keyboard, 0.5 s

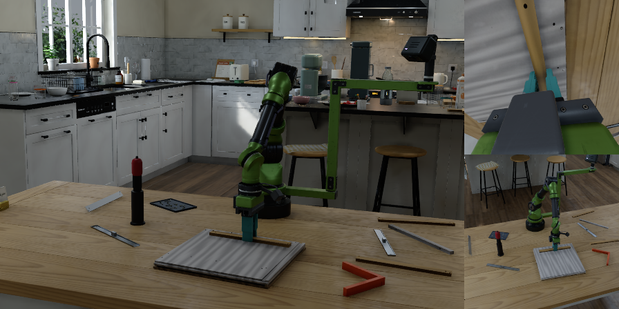R 58 533 1644, 0 100 0, 41 0 91, 21. Camera 1327, 0 18 98, 100 -2 0

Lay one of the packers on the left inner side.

> a4 r30 s6 q9 x21
